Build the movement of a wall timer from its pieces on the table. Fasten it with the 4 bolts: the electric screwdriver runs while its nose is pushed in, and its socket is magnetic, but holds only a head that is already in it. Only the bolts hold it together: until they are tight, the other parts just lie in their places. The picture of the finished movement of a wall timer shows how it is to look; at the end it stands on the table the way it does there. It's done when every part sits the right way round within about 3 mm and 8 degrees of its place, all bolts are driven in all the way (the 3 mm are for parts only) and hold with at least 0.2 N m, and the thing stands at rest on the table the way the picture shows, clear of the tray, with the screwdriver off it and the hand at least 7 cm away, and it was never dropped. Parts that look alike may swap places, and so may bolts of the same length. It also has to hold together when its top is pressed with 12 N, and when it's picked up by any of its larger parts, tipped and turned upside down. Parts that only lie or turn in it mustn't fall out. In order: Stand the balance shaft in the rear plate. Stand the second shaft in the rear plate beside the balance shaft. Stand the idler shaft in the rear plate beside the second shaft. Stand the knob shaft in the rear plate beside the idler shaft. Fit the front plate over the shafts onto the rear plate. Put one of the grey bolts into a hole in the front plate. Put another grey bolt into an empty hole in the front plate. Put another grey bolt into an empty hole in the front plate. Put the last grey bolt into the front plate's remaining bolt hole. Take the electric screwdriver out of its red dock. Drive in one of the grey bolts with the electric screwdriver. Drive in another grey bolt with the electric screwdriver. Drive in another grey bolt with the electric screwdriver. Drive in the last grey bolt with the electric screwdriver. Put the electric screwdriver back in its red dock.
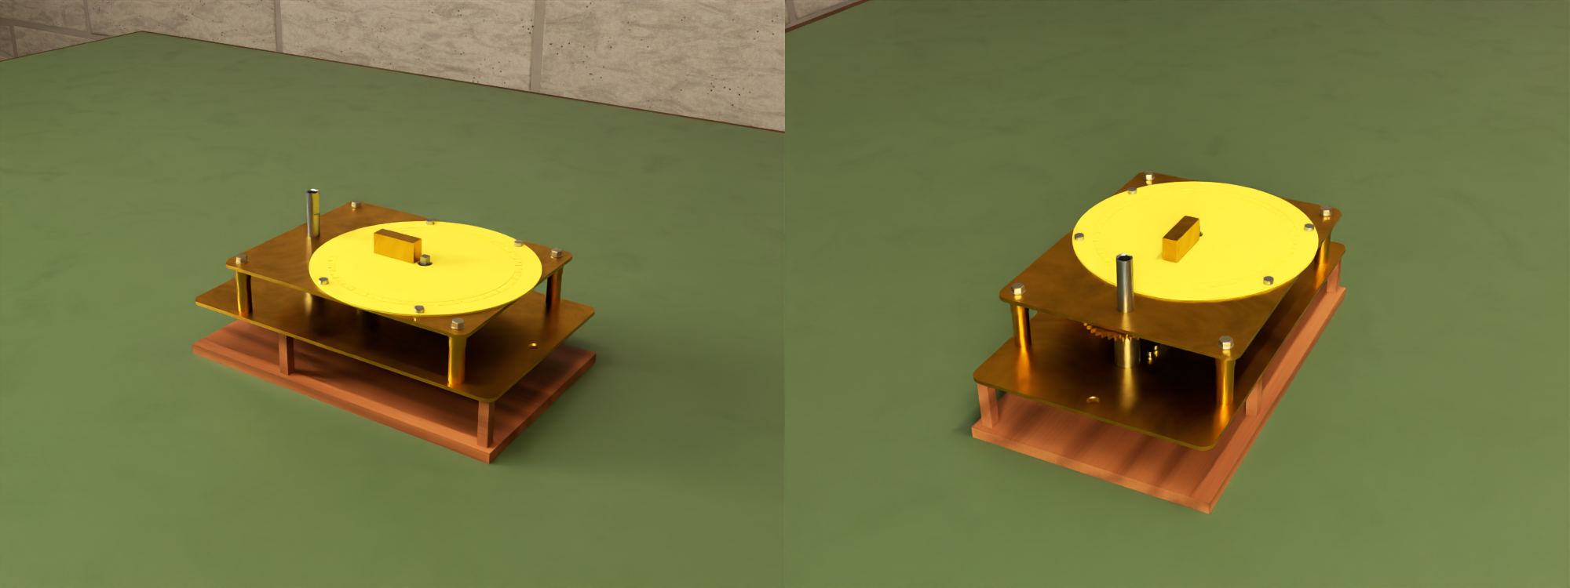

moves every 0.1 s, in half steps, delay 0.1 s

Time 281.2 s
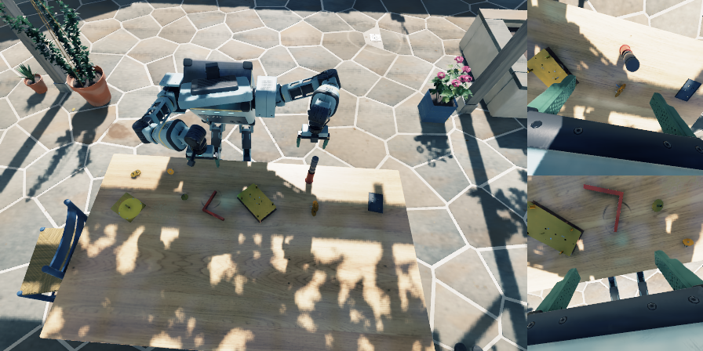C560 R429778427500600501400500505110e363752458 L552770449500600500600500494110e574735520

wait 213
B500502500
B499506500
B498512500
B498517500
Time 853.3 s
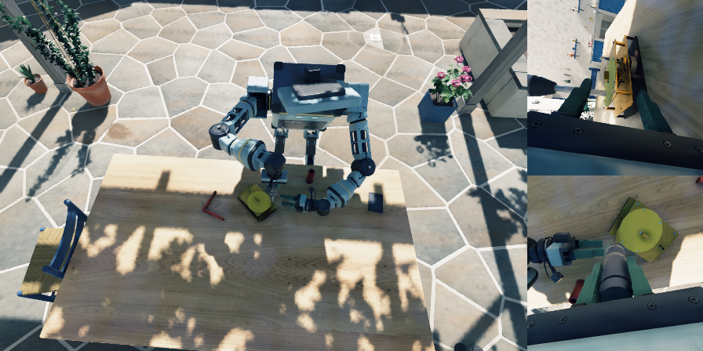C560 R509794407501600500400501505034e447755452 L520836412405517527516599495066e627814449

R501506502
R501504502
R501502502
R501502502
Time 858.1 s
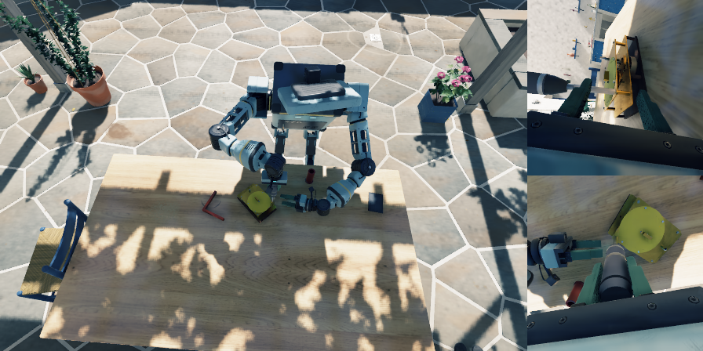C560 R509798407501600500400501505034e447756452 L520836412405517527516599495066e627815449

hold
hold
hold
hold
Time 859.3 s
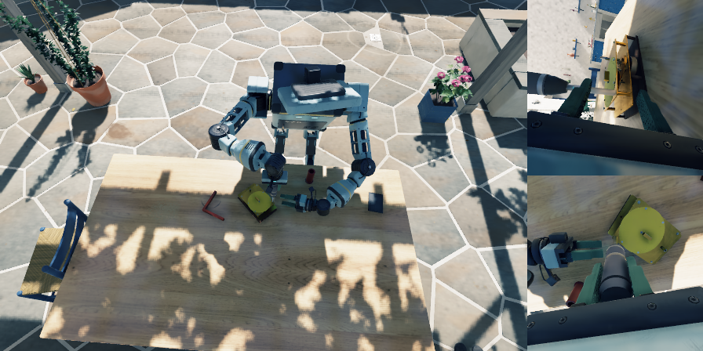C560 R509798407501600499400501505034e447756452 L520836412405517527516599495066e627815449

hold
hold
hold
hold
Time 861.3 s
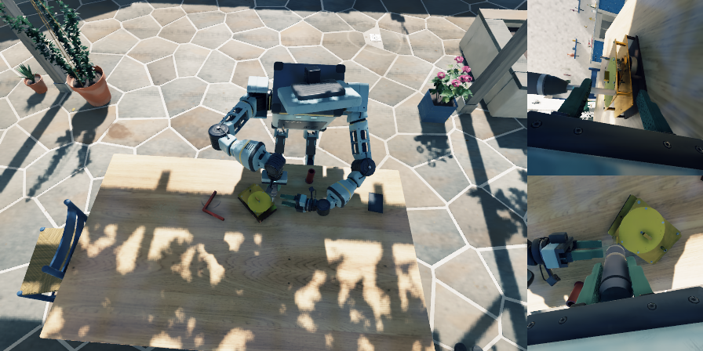C560 R509798407501600500400501505034e447756452 L520836412405517527516599495066e627815449

hold
hold
hold
hold
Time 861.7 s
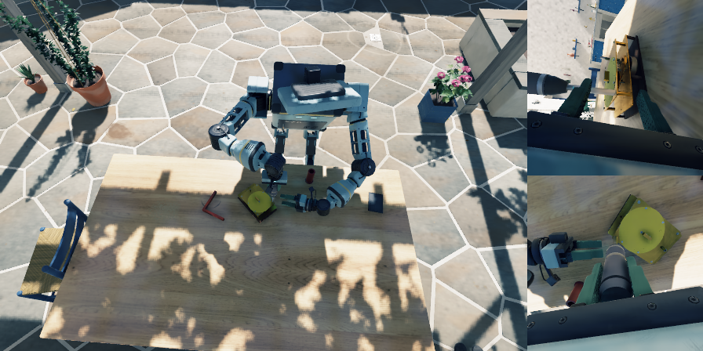C560 R509798407501600500400501505034e447756452 L520836412405517527516599495066e627815449

hold
hold
hold
hold
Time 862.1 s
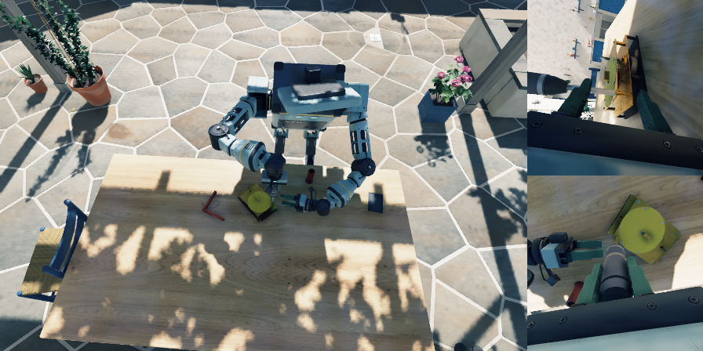C560 R509798407501600500400501506034e447756452 L520836412405517527516599495066e627815449

hold
hold
hold
hold
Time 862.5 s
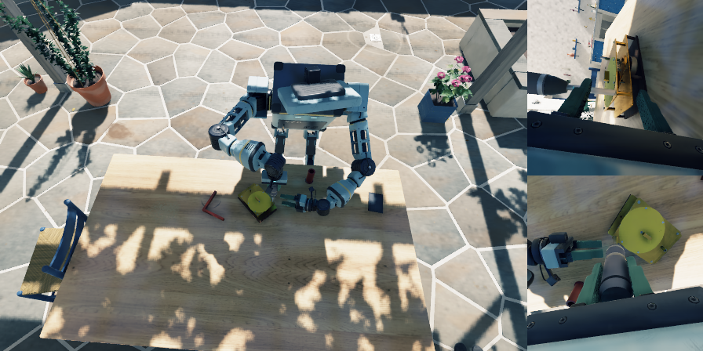C560 R509798407501600500400501506034e447756452 L520836412405517527516599495066e627815449

hold
hold
hold
hold
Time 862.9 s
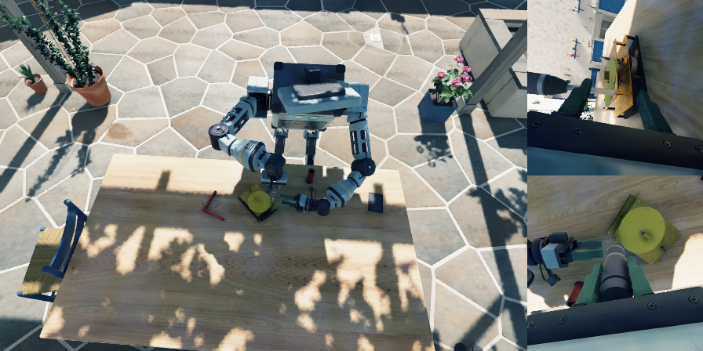C560 R509798407501600500400501506034e447756452 L520836412405517527516599495066e627815449

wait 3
R500506500
R498504501
R498500501
R498496501
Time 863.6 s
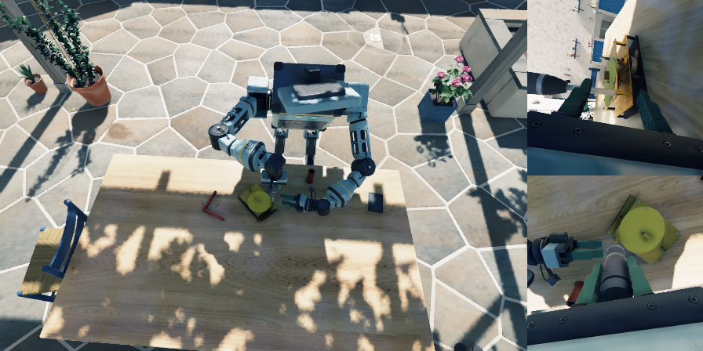C560 R509798407501600500400501506034e447756452 L520836412405517527516599495066e627815449

R498490501
R498486501
R498476501
R500468500
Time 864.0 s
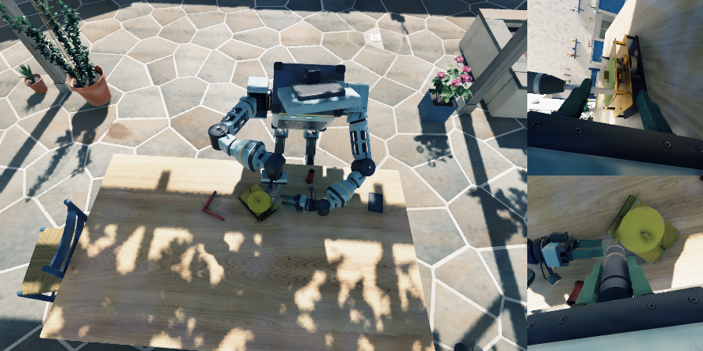C560 R509797407502600500400502505034e446756453 L520837411405517527516599495066e627815449

R498468501
R497474502
hold
hold
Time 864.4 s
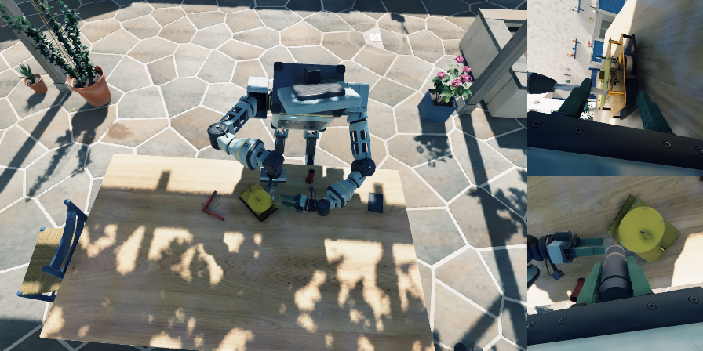C560 R509793407503600500400503506034e446754453 L520836412405517527516599495066e627814449

hold
R499490503
hold
hold
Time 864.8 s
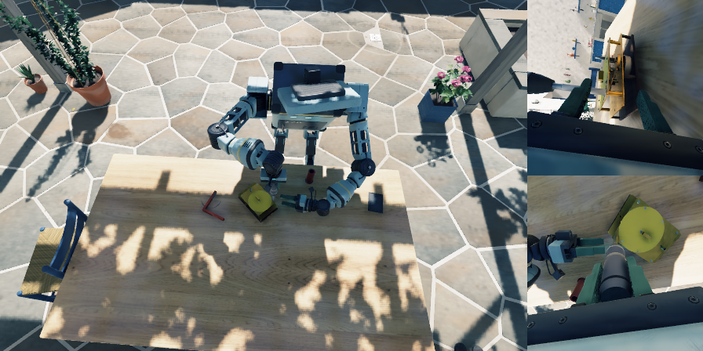C560 R509793407503600500400503505034e446754453 L520836412405517527516599495066e627815449

hold
hold
hold
hold
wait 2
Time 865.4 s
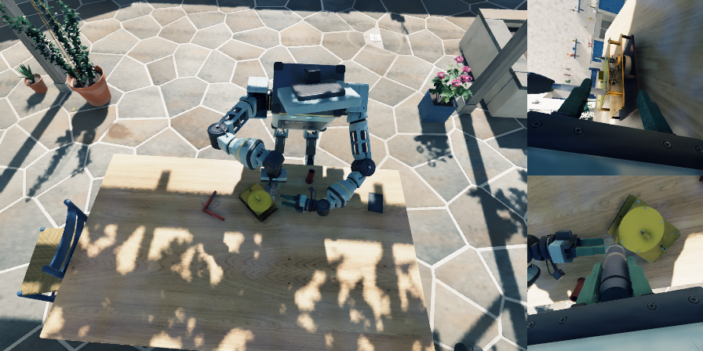C560 R509793407503600500400503505034e446754453 L520836412405517527516599495066e627815449

hold
hold
hold
hold
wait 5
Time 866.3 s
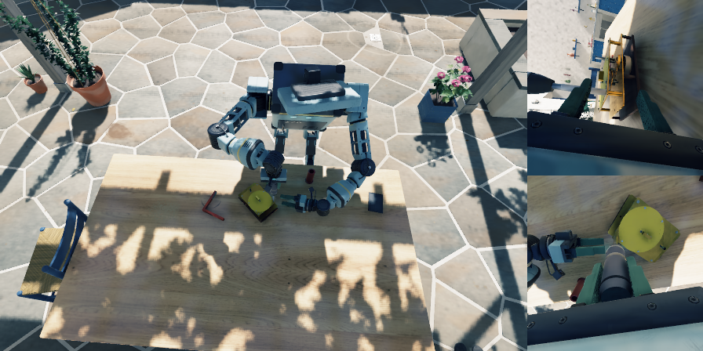C560 R509793407503600500400503506034e446754453 L520837412405517527516599495066e627815449

hold
hold
hold
hold
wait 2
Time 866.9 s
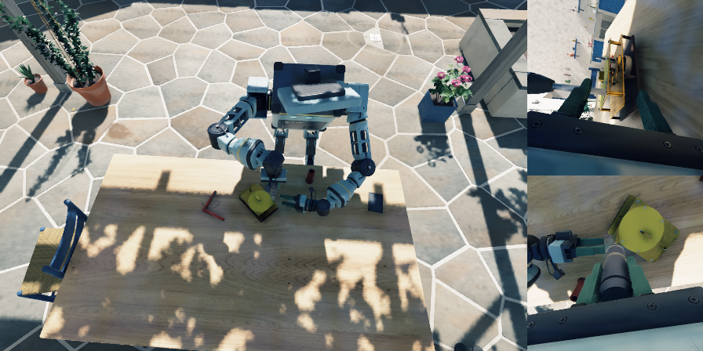C560 R509793407503600500400503506034e446755453 L520837412405517527516599495066e627815449

hold
hold
hold
hold
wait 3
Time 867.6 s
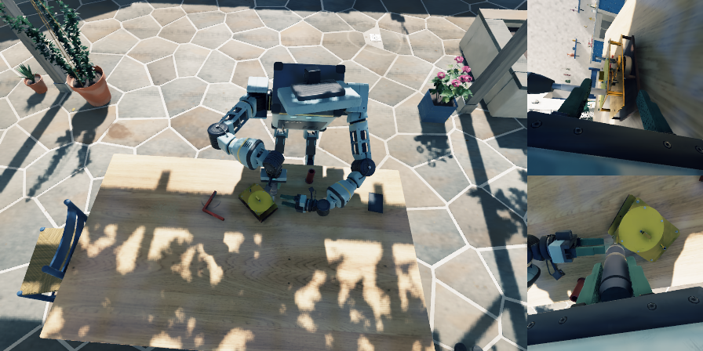C560 R509793407503600500400503505034e446754453 L520837412405517527516599495066e627815449

hold
hold
hold
hold
hold
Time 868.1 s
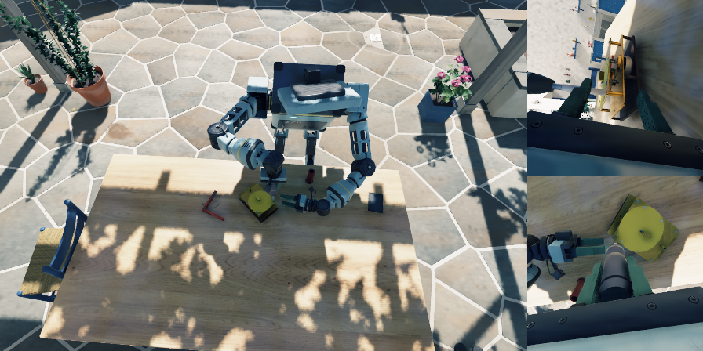C560 R509793407503600500400503505034e446755453 L520837412405517527516599495066e627815449

hold
hold
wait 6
R499492503
R498496501
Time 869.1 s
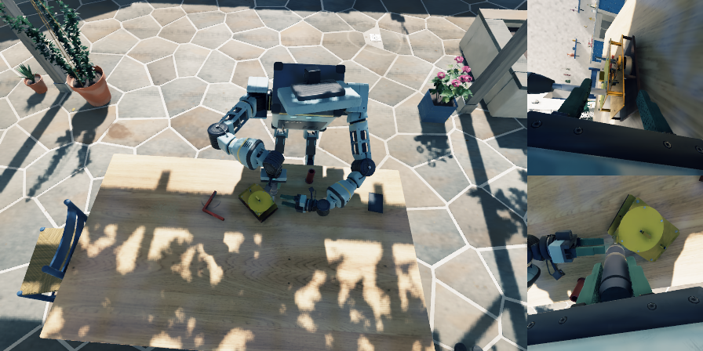C560 R509793407503600500400503505034e446755453 L520837412405517527516599495066e627815449

R498498501
R498496501
R499494503
R500494504
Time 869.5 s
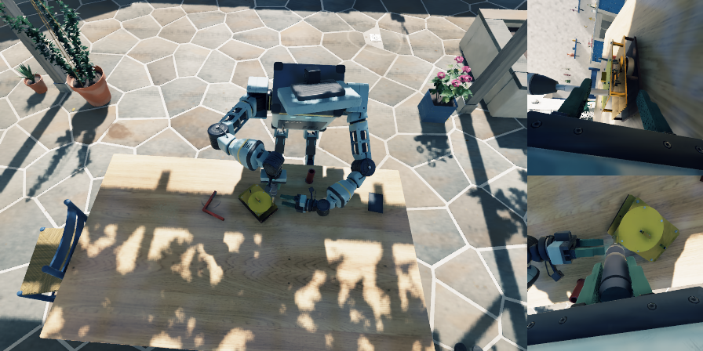C560 R509795407503600500400503506034e446755453 L520837412405517527516599495066e627815449

R499496503
R499498503
R498500501
R498500501
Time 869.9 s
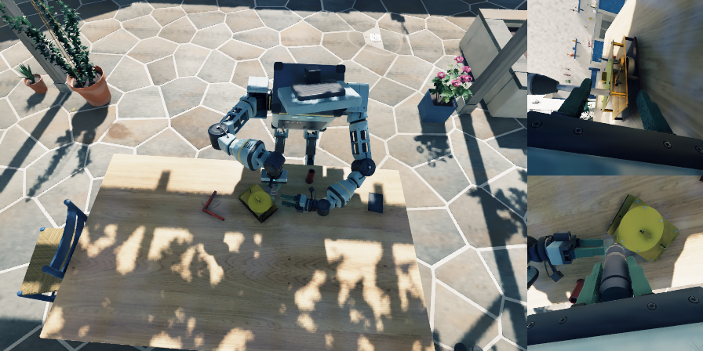C560 R509795407502600500400502505034e447755453 L520836412405517527516599495066e627815449

R497502502
R495504503
R495506503
hold
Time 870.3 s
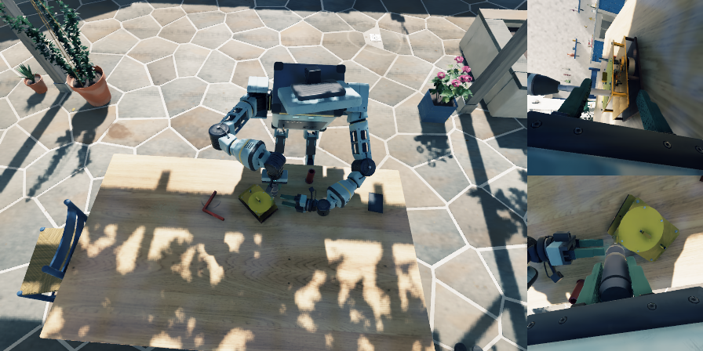C560 R510795407502600500400502505034e447755452 L520836412405517527516599495066e627815449

R494508501
R494510501
R493512504
hold
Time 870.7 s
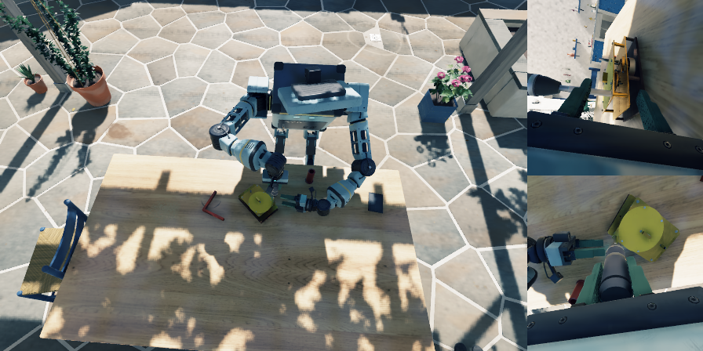C560 R510796407501600500400501505034e448755452 L520836412405517527516599495066e627815449

R490512503
R489512501
hold
hold
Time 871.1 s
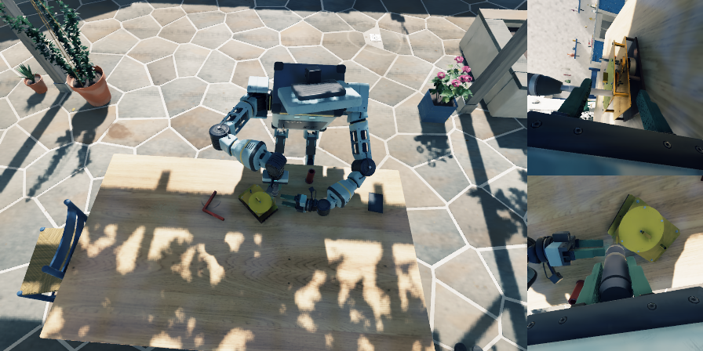C560 R510796407501600500400501505034e448756452 L520836412405517527516599495066e627815449

hold
hold
hold
hold
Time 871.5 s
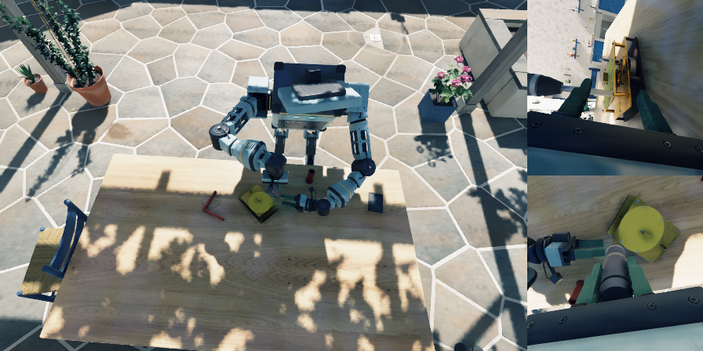C560 R510796407501600500400501505034e447756452 L520836412405517527516599495066e627815449

hold
hold
hold
hold
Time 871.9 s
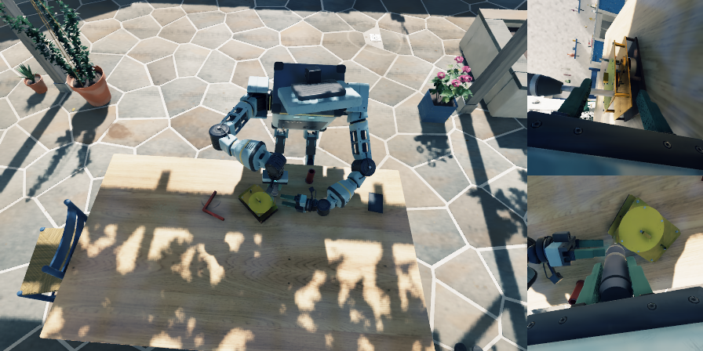C560 R510797407501600500400501505034e447756452 L520836412405517527516599495066e627815449

hold
hold
hold
hold
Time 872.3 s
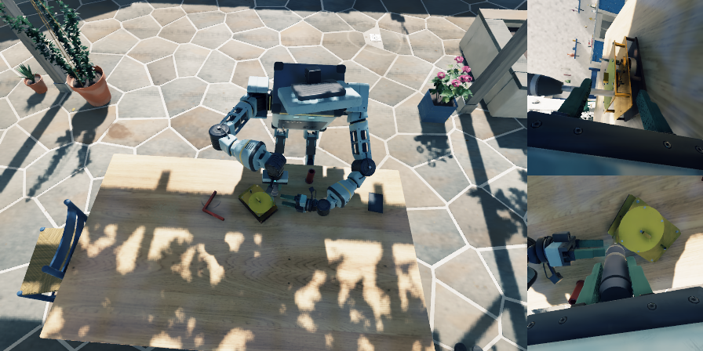C560 R510797407502600500400502505034e447756452 L520836412405517527516599495066e627815449

hold
hold
hold
hold
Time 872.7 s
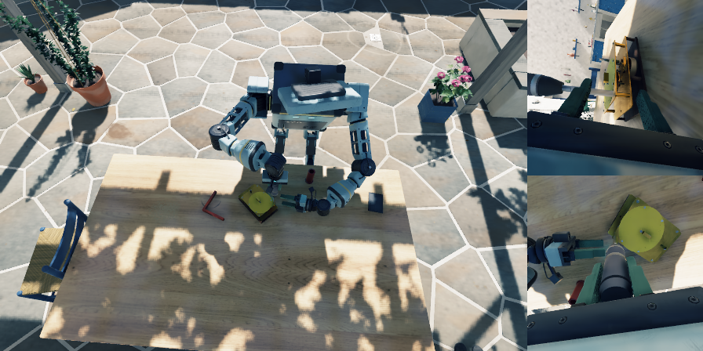C560 R510797407502600500400502505034e447756452 L520836412405517527516599495066e627815449

hold
hold
R492506502
hold
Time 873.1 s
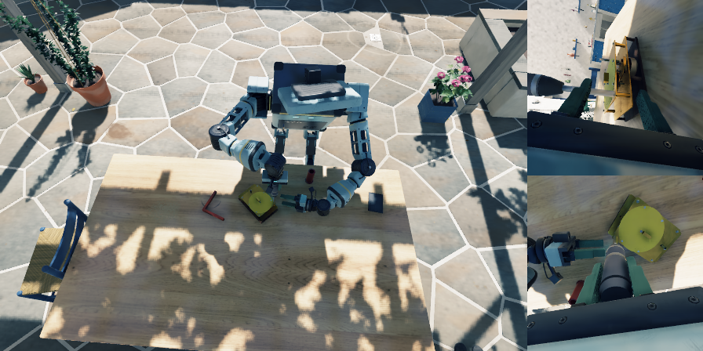C560 R510797407502600500400502505034e447756452 L520836412405517527516599495066e627815449

hold
hold
hold
hold
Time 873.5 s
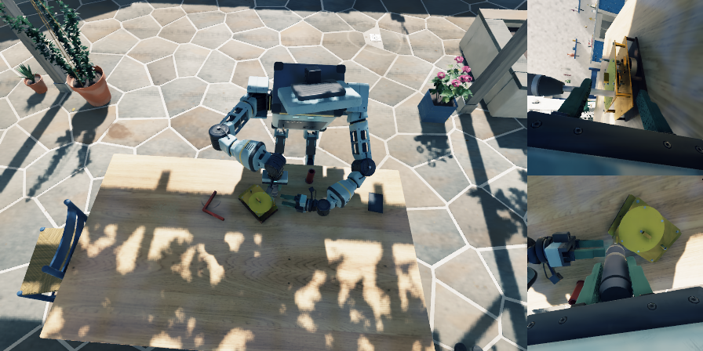C560 R510797407502600500400502505034e447756452 L520836412405517527516599495066e627815449

hold
hold
hold
hold
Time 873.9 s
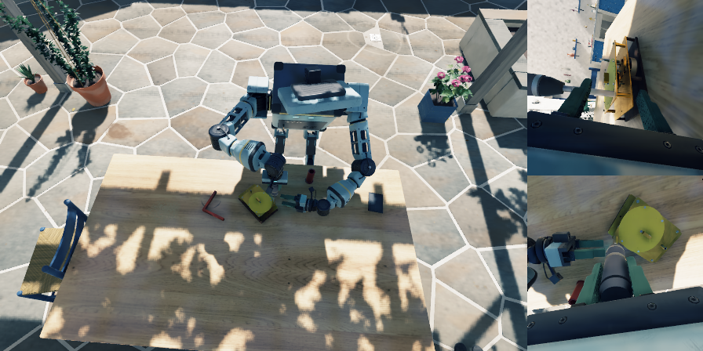C560 R510797407502600500400502505034e447756452 L520836412405517527516599495066e627815449

hold
hold
hold
hold
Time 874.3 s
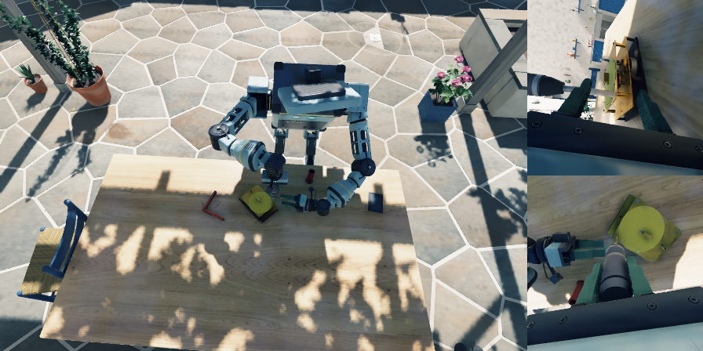C560 R510797407502600500400502505034e447756452 L520836412405517527516599495066e627815449

hold
hold
hold
hold
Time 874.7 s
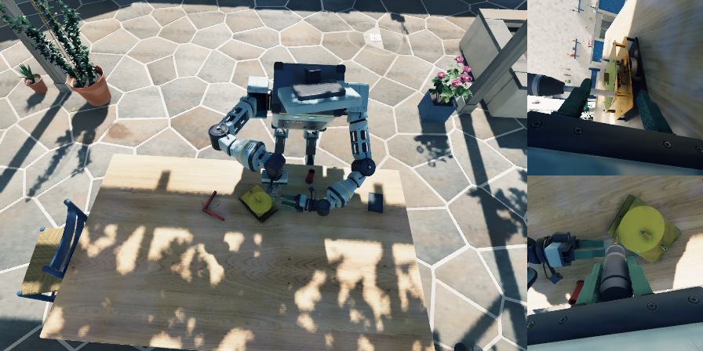C560 R510797407502600500400502505034e447756452 L520836412405517527516599495066e627815449

hold
hold
hold
hold
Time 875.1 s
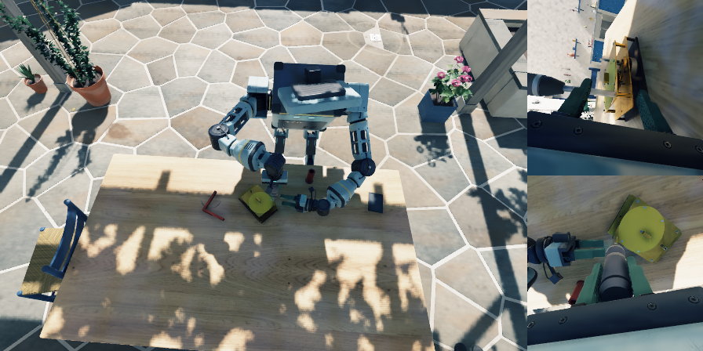C560 R510797407502600500400502505034e447756452 L520836412405517527516599495066e627815449

hold
hold
hold
hold
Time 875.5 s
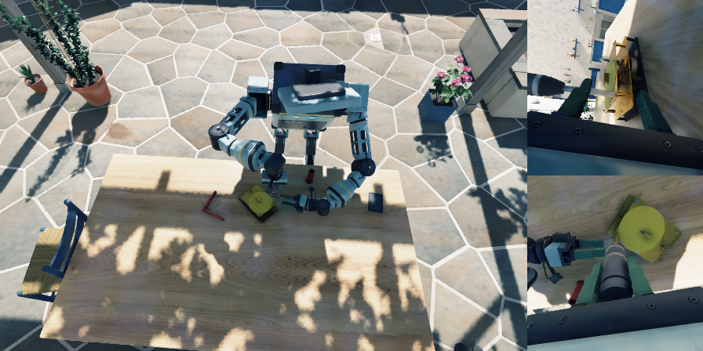C560 R510797407502600500400503505034e447756452 L520836412405517527516599495066e627815449

hold
hold
hold
hold
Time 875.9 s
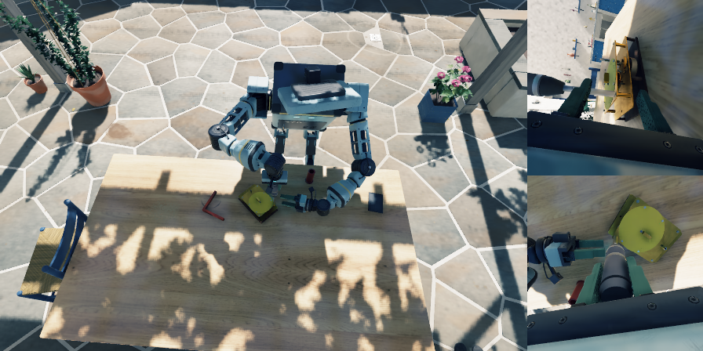C560 R510797407503600500400503505034e447756452 L520836412405517527516599495066e627815449

hold
hold
hold
hold
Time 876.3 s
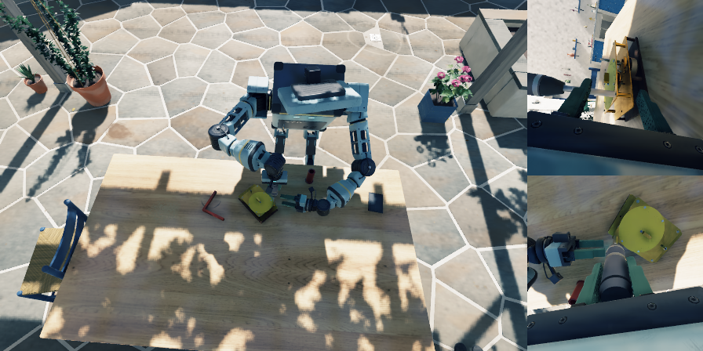C560 R510797407503600500400503505034e447756452 L520836412405517527516599495066e627815449

hold
hold
hold
hold
